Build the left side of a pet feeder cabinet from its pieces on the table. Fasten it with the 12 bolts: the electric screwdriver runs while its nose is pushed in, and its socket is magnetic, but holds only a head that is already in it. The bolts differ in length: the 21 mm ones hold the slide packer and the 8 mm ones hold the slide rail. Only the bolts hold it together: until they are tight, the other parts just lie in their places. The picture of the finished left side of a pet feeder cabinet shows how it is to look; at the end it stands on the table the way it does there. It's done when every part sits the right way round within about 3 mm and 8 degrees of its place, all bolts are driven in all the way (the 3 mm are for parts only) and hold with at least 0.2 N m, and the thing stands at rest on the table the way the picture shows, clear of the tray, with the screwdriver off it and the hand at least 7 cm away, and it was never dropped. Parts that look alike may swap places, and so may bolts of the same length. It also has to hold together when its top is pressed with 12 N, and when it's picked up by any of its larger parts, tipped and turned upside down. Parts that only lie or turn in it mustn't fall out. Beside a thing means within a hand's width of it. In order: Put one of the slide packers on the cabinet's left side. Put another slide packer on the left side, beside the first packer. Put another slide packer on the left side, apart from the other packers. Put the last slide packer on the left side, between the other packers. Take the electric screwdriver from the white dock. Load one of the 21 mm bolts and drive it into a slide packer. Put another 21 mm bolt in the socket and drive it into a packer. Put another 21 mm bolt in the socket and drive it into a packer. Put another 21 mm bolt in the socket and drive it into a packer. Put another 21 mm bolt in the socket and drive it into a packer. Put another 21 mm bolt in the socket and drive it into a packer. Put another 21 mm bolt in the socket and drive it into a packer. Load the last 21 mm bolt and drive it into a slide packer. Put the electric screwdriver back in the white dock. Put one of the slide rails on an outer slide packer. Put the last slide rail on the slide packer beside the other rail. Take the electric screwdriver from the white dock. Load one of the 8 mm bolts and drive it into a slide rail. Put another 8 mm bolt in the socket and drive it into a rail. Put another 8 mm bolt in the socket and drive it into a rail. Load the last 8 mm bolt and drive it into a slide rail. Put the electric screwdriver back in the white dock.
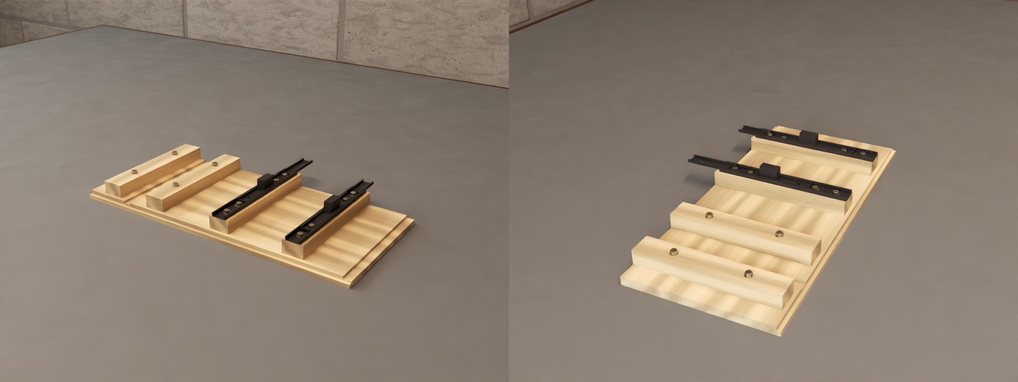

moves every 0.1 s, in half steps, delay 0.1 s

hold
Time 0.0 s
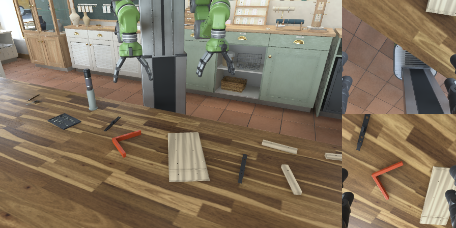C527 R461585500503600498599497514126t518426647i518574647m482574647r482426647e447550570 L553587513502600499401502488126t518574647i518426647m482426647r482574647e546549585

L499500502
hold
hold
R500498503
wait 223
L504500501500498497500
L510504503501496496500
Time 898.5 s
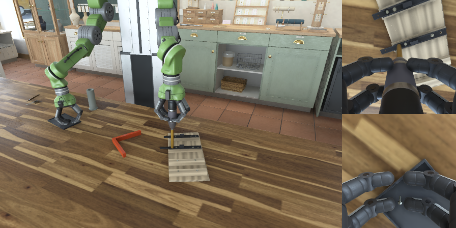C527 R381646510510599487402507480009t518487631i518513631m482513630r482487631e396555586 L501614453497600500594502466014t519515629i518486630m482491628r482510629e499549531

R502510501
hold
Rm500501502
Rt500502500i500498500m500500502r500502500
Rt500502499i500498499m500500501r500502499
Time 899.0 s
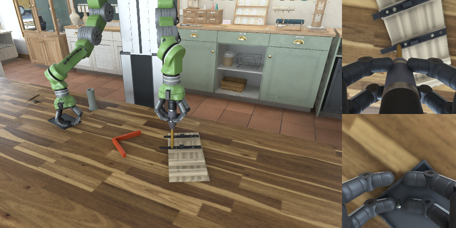C527 R381647510510599487402507480009t518487631i518513631m482512629r482487631e396555586 L501614453497600500594502466014t519515629i518486630m482491628r482510629e499549531

Rt500504498i500495498m500497500r500505498
Rt500504498i500494497m500495499r500506497
Rt500502499i500496499m500497500r500504499
Rt500502500i500497499m500497500r500503499
R502502501t500502499i500497499m500498499r500503499
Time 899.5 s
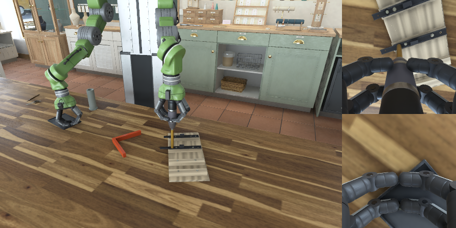C527 R381648510510599487402507480000t518492629i518507628m482508628r482493628e396555586 L501614453498600500594502466014t519515629i518486630m482491628r482510629e499549530

Rt500503499i500497499m500497500r500503499
Ri500497499 Lr500493497
Ri500497499m500497500r500504498
Rt500503499r500504498
hold
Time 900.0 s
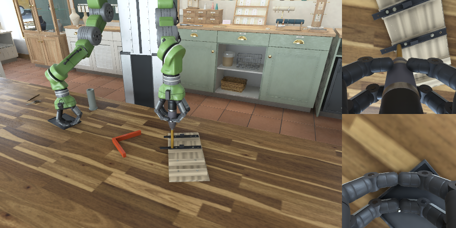C527 R381648510510599487402507480000t518493629i518506629m482507628r482493629e396555586 L501614453497600500594502466014t519515629i518486630m482491628r482510629e499549531

hold
Rt500502499 Lt500495497
L499514504t500496498i500509495m500502499r500496498
Lt500498499i500507496m500500501r500498499
L499512504i500505497m500498501r500499500
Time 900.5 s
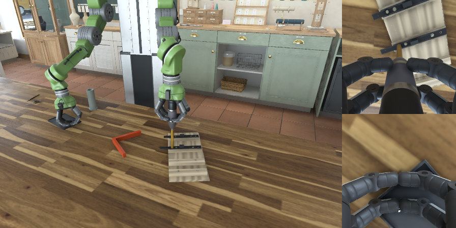C527 R381648510510599487402507480000t518494629i518506629m482507628r482493629e396555586 L501614453497600500594502466014t519515629i518486630m482491628r482511629e499549531

Lt499499500i500504498m500497502r500500501
Lt499500500m500496502r500501501
Li500503498
Li500502499r500502502
Lt500500501m500495503
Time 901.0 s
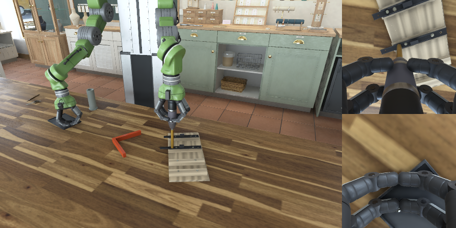C527 R381648510510599487402507480000t518494629i518506629m482507628r482493629e396555586 L501614453497600500594502466014t519516629i518486630m482491628r482511629e499549530

Lr500503502
hold
Lt500501501i500501500
Lt500499500i500503499m500497502r500501501
Lt500497499i500507497m500501500r500497499
